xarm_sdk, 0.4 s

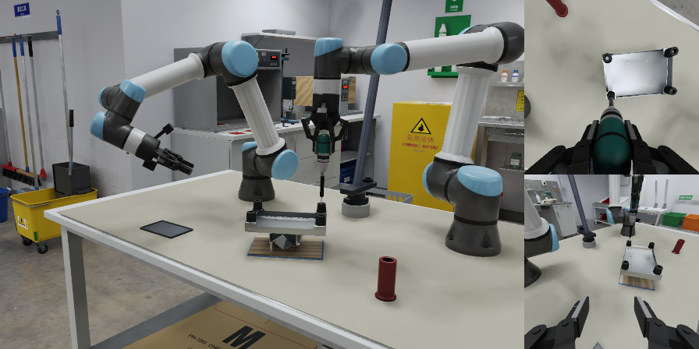R 536 -289 218, -63 63 -46, 71 71 0, 61. L 323 63 294, 1 -1 -100, 45 -89 1, 35. Camera 1437 778 503, -74 -63 -22, -65 76 0
right.set_servo_cartesian([536.2, -289.0, 217.9, -179.8, -62.3, 134.9])
right.set_gripper_position(604)
left.set_servo_cartesian([322.6, 63.0, 294.0, 179.2, -0.2, 26.6])
left.set_gripper_position(350)

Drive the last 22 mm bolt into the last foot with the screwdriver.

right.set_servo_cartesian([536.3, -289.0, 217.9, -179.9, -62.3, 134.9])
left.set_servo_cartesian([321.9, 63.5, 287.7, 179.2, -0.1, 26.6])
left.set_gripper_position(251)
